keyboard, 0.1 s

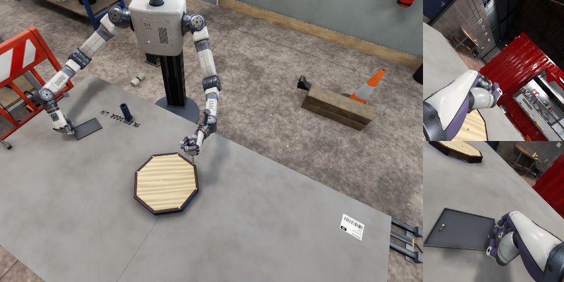R -736 1033 710, 22 97 4, 35 -4 -94, 4, tips 18 33 107, 18 61 108, 6 43 74, -10 40 66, -21 39 60. L -104 800 470, -92 -6 -39, -40 14 91, 0, tips 36 -63 102, 20 -36 71, 5 -34 71, -9 -30 66, -21 -28 66. Base. Camera 1048, 4 84 54, 100 -5 0

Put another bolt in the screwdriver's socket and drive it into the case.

R> f2
